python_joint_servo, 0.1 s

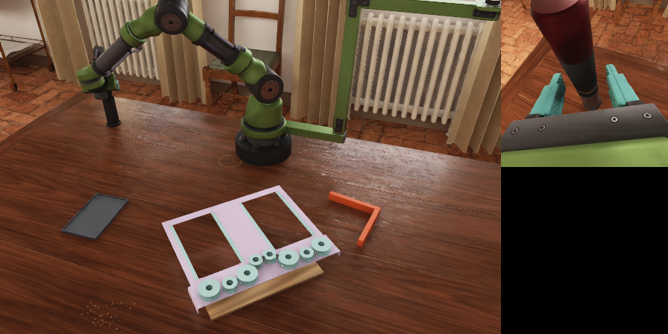R joints 47 42 -27 93 -71 61 -78, 24 -525 899, -73 -45 -52, -53 85 1, 62. Camera 1028 359 1478, -76 -30 -58, -35 93 -1
arm.servo_j([0.829, 0.731, -0.472, 1.630, -1.237, 1.073, -1.367])
arm.gripper.move(0.062)

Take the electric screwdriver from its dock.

arm.servo_j([0.830, 0.730, -0.472, 1.632, -1.238, 1.069, -1.363])
